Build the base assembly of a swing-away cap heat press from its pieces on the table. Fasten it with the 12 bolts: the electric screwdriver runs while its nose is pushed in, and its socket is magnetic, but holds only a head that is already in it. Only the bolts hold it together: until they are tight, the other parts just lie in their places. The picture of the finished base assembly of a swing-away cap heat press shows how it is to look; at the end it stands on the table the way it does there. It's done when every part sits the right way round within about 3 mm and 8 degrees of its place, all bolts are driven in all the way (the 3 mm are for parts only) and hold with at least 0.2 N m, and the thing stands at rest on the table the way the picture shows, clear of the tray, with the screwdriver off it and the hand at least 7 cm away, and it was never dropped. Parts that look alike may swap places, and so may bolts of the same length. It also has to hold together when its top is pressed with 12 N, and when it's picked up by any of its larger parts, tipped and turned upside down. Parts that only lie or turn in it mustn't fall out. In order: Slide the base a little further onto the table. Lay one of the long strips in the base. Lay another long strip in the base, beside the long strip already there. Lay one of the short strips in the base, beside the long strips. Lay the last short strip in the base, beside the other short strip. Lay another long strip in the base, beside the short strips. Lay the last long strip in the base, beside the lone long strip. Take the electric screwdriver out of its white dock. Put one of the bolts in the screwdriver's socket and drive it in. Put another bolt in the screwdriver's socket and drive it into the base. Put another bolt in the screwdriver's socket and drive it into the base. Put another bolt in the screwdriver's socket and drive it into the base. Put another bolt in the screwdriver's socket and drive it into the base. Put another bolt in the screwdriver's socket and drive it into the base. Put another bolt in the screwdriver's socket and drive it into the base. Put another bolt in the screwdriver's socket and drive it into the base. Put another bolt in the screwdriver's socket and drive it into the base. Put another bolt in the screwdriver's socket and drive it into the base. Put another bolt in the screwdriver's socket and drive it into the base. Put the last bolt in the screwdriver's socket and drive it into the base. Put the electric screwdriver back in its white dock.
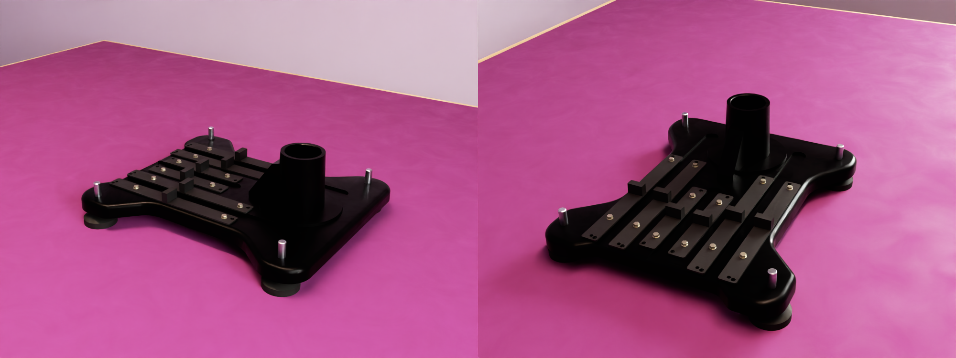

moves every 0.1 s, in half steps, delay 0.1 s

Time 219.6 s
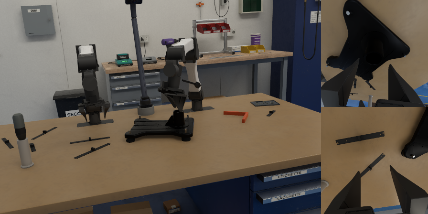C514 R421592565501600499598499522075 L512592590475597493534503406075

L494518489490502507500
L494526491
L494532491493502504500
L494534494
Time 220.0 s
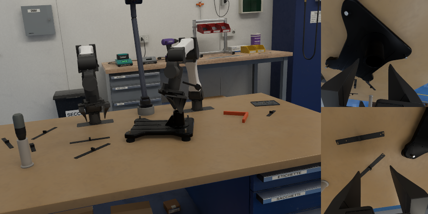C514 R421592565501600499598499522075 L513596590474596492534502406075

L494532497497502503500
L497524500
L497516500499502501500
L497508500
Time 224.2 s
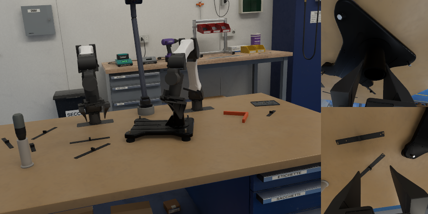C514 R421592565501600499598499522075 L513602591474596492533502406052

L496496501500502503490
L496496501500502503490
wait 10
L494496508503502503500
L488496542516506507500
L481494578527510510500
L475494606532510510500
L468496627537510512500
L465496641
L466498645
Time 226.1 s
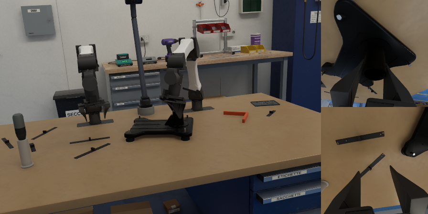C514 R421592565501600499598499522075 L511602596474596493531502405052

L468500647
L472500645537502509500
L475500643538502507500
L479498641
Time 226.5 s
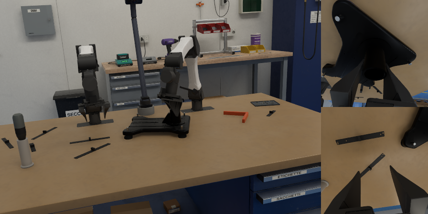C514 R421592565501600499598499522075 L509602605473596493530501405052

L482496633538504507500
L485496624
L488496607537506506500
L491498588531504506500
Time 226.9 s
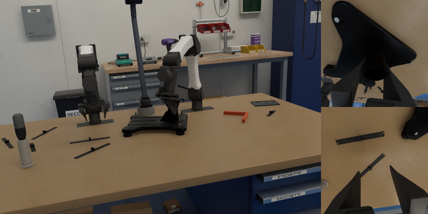C514 R421592565501600499598499522075 L507602613474596493530501405052

L497498557523500503500
L501500527513496502500
L506500506504494501500
L507500493500492500500
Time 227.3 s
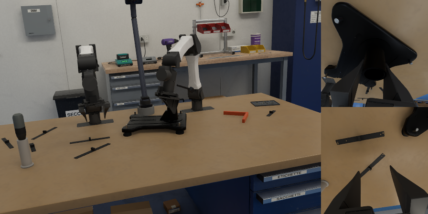C514 R421592565501600499598499522075 L507602614474596492531501405052

L506500489500492500500
L503500492500492500500
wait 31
L503500494500494500500
L501500496500498500500
L500502497500500500523
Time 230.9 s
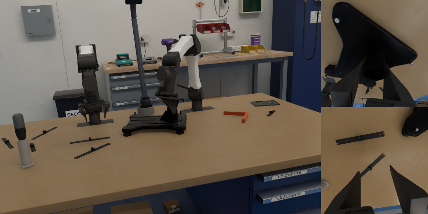C514 R421592565501600499598499522075 L507602613474596493532501405052

hold
L499502499
hold
hold
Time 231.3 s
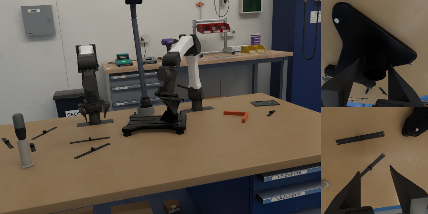C514 R421592565501600499598499522075 L507602613474596493531502405075

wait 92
R497502497497500500480 L503496503501500499493
R489510491493498501500 L510482513507500496500
R477520491490498501473 L518462521511498494500
R463534497487498504500 L528436520514492492500
R450548510487498504481 L542420509516480490494
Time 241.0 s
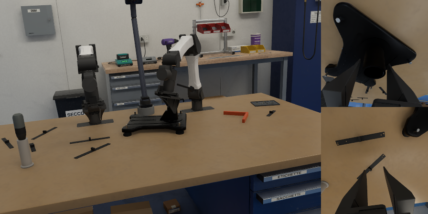C514 R419593565501600499598500522041 L508599613474596493532502405068

R443562528490498504500 L562420486517464489500
R442566541493500504500 L585430467517450489493
R449560548496500504500 L602438456517440489500
R459548546499500504500 L614442450514436489494
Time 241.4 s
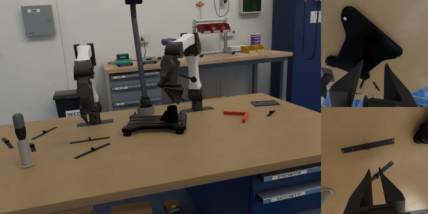C514 R411602573498600499598502520022 L515587607477597492546504412055

R473532538500500503500 L621448451511436492500
R484518524500500503500 L628462456509434492500
R491508511 L632480463507434493500
L635498471506434494493
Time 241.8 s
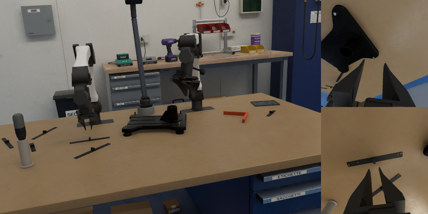C514 R407607580497600502598502519022 L533579597483598487572504431049

L637508480507434496500
L637514488507434496493
L641516495506434497500
L643518505506434497494
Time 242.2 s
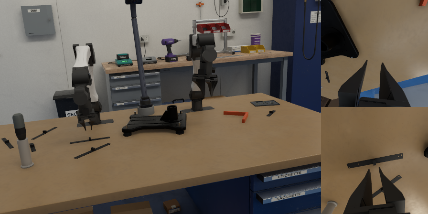C514 R407607580497600501598503519022 L554580593489598485591504458035

L644518512504436496500
L643518517504436496500
L643518522504438496500
L643518531504438496493
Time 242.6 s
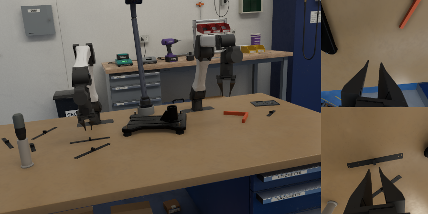C514 R407607580497600501598503519022 L576583595495599485599504489029

L641518541504438496500
L637518551503440497500
L637518556503440497500
L632518560503440497500
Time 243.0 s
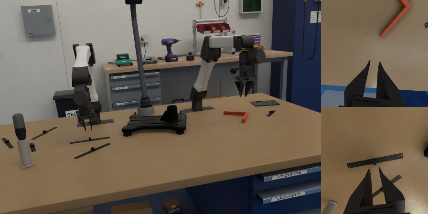C514 R407607580497600501598503519022 L597585601500599486598503519022

L627522563501440496500
L620528567504442496500
L613542572506444497500
L610554574506446500500
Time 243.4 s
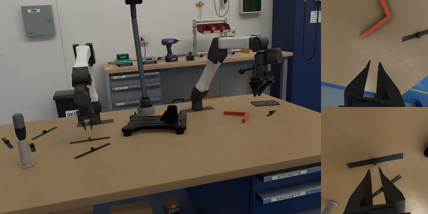C514 R407607580497600501598503519022 L616588611505599488588501547022

L601564580508448503500
L591568584510450504500
L581570588510452504500
L570566588508456506500
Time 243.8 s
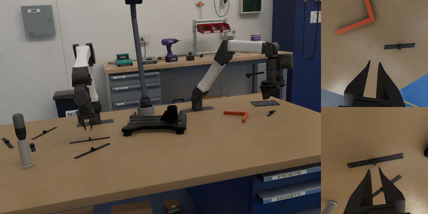C514 R407607580497600501598503519022 L631598624504600494574501568022

L559562582508460506500
L546552570507468507500
L532538547
L520524528503488503500
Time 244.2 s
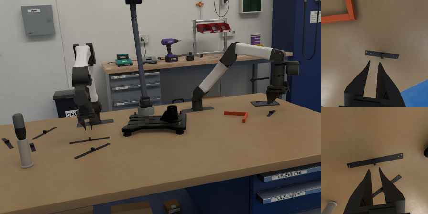C514 R407607580497600501598503519022 L640607638500600499558501581022

hold
hold
hold
hold
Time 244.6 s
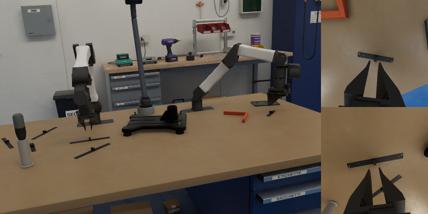C514 R407607580497600501598503519022 L641608639499600499557501582022

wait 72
R499502496
R500508492496498501500
R500516489494498500500
R500526486493498501500
R502536487492498500500
R503542489
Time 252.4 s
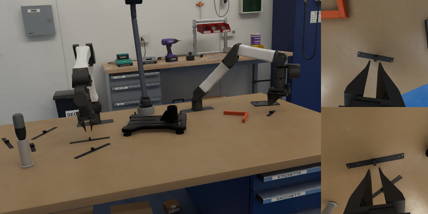C514 R407610580497600500598503519022 L641608639499600499557501582022

R501546493494498500500
R501542493496498501500
R503538494499498501500
R500528497
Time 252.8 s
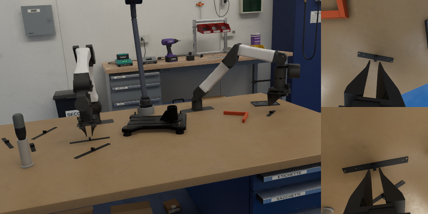C514 R408617580497600500598503520022 L641608639499600499557501582022

R499518499501500501500
R497510500
hold
hold
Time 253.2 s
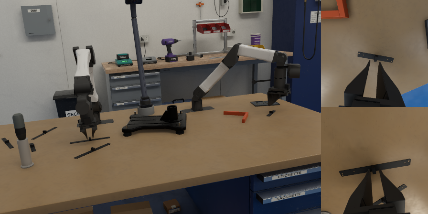C514 R408618580497600500598503520022 L641608639499600499557501582022

hold
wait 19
R499502499499500501478
hold
hold
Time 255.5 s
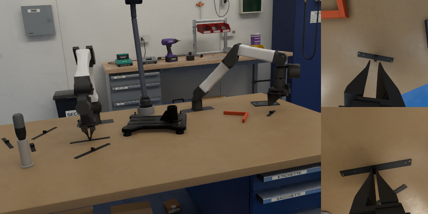C514 R408618580497600500598503520007 L641608639499600499557501582022

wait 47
R500500500
R501488510504500501500
R504470521508504503500
R517444526510512501500
R532420524510520501500
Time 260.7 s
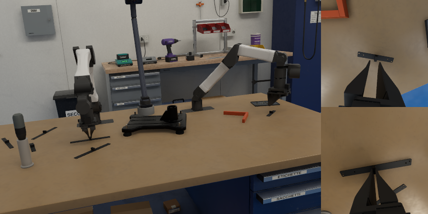C514 R409616581497600501598503520007 L641608639500600499557501582022

R556418520510528501500
R580424519508534503500
R599432521508534503500
R607436523508534503500
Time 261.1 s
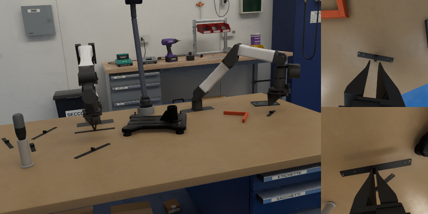C514 R419604580497600501599503511007 L641608639500600499557501582022

R612438525507534504500
R614440528506532503500
R619454526501534501500
R621472526500534500500
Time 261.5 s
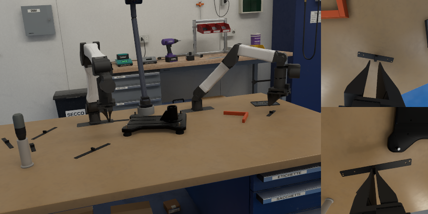C514 R437595582497600500600503501007 L641608639500600499557501582022

R621496526499534499500
R623514528497532497500
R619528535497530497500
R614534539499528496500
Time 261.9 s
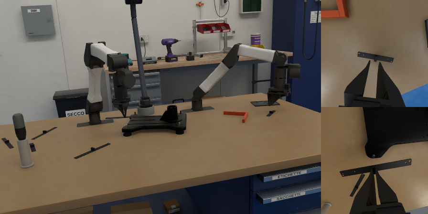C514 R454596587498600500600502491007 L641608639500600499557501582022

R604534543500524497500
R594532545
R573532540500514497500
R554532532499508499500
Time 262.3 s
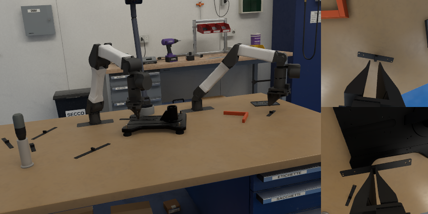C514 R468601594498600500599502485007 L641608639500600499557501582022

R531528523500504500500
R515522516501500501500
hold
hold
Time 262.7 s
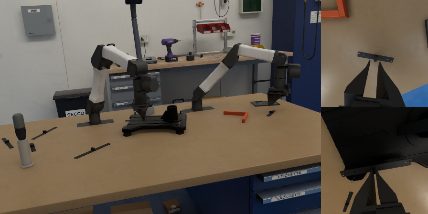C514 R471604597497600501599503485006 L641608639500600499557501582022

R501504501
hold
L503502500
hold
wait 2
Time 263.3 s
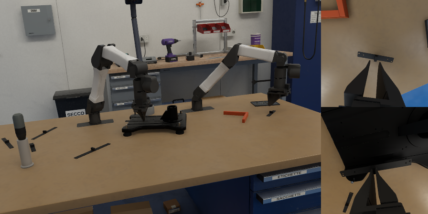C514 R471604597497600501599503485006 L641608639500600499557501582022

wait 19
R503502497
R504504496500502497500
R506508494499502496500
R507514493499500496500
R506518494
R507520496
R504520499
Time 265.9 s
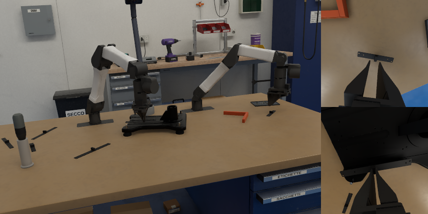C514 R471606597498600500599502484006 L641608639500600499557501582022

R501516501
R500512500
hold
hold
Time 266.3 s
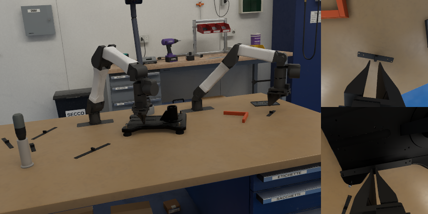C514 R471608597498600500599502484006 L641608639500600499557501582022

R504500499501498499500
hold
hold
hold
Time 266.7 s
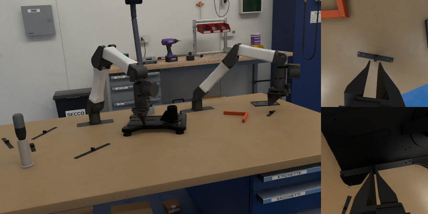C514 R471609596498600500599502484006 L641608639500600499557501582022

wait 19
R500498503
R500496506503498497500
R501500504
R501504501
R501506501
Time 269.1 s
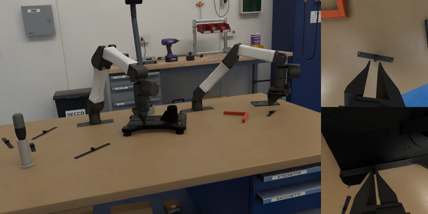C514 R471609596498600501599502484006 L641608639500600499557501582022

R503508500
R506508506
R508504509501500499500
R504502510
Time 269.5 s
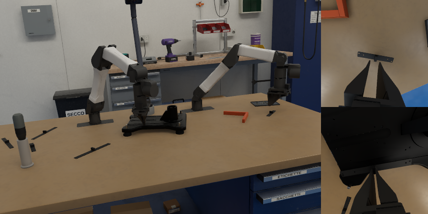C514 R472609597498600501599502485006 L641608639500600499557501582022

R497500508499498499500
R491500506
R487500501500498500500
R487500498503498503500
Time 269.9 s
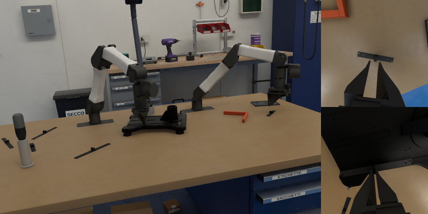C514 R471609597499600500599501484007 L641608639500600499557501582022

R489500494
R496500496504498504500
R504500499504500504500
R507500501501498501500
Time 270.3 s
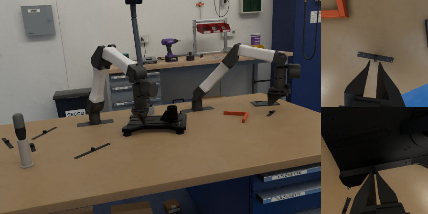C514 R472609596499600502599501484007 L641608639500600499557501582022

R507500504
R504500504499500499500
hold
R500500503499500499500
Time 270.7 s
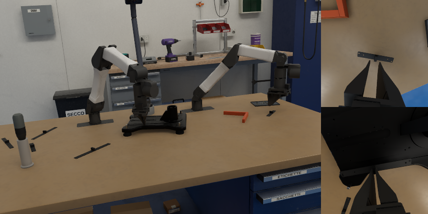C514 R472609597499600502599502485007 L641608639500600499557501582022

R499498499
R497498497
hold
hold
R500498500
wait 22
R500496500
R500496500500500500515
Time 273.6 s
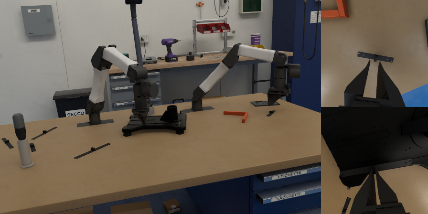C514 R471609597499600501599501484006 L641608639500600499557501582022

R500496500500500500510
hold
hold
hold
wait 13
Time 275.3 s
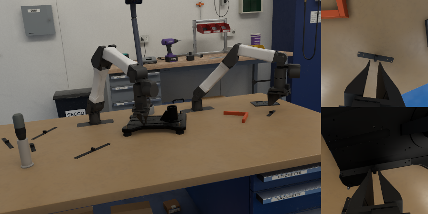C514 R472609597499600501599501484016 L641608639500600499557501582022

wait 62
R497496503500498500500
R490484507503492503500
R480470508504484504500
R465458493504468504500
R451456470503450503500
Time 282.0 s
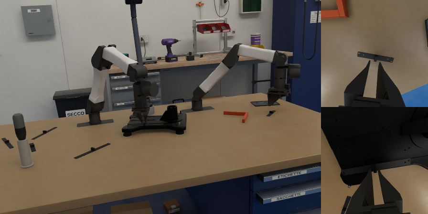C514 R471607596498600502599502488016 L641608639500600499557501582022

R433468440503436503500
R419482415501426501505
R407498403500424503500
R400504402500426503500
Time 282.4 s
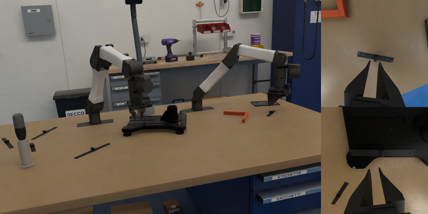C514 R462603585499600501599501512021 L641608639500600499557501582022

R397506404500428503500
R397508407503430503500
R396510409503430503500
R392512410503432503500
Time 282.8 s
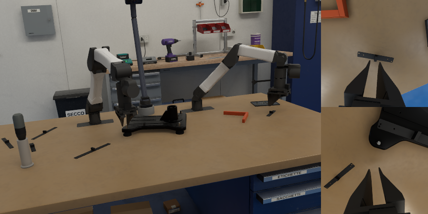C514 R447604571498600500592502539021 L641608639500600499557501582022

R389512413503434503500
R388512414503434503500
R390512420503438503500
R394510427503444503500
